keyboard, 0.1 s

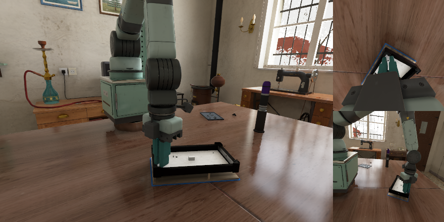R -9 248 412, 0 100 1, -75 -1 66, 8. Camera 307, 0 27 96, 100 -2 0

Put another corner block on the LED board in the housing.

> r4 z36
